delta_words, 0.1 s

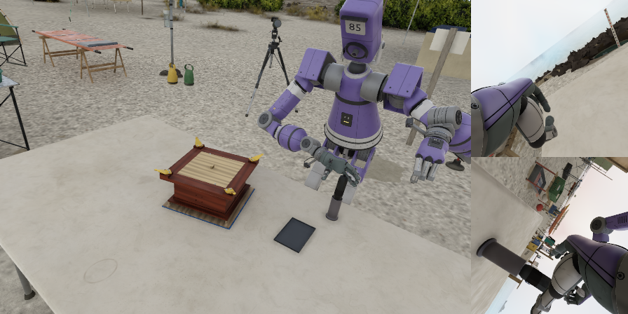R 440 618 973, -15 10 -98, 99 5 -14, 96, tips 15 -12 123, 21 104 125, 4 107 125, -13 107 122. L 518 440 697, -19 94 -28, 52 34 78, 3, tips 18 -34 106, 18 -60 108, 6 -44 74, -10 -40 66. Base. Camera 763, 4 49 87, 100 -7 0

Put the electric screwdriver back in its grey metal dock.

R right 1 up 1 away 9 tipaway 0t500500500i500502500m500500500r501501500 L right 0 tipaway 0 open 1t500500500i500500500m500500500r500500500 B500500500
